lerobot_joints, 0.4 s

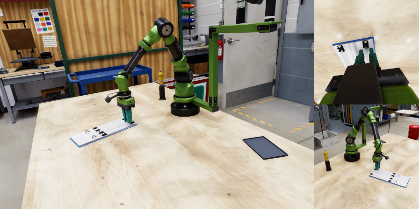R joints -37 30 -44 122 20 47 124, 347 -6 35, -1 0 -100, -25 97 0, 18. Camera 621 1013 473, -38 -86 -33, -90 43 -8
{"j1.pos": -36.5, "j2.pos": 30.1, "j3.pos": -43.9, "j4.pos": 121.7, "j5.pos": 20.1, "j6.pos": 47.4, "j7.pos": 124.1, "grip.pos": 19}

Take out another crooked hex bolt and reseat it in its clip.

{"j1.pos": -36.0, "j2.pos": 30.8, "j3.pos": -43.1, "j4.pos": 122.0, "j5.pos": 21.4, "j6.pos": 46.2, "j7.pos": 123.7, "grip.pos": 19}
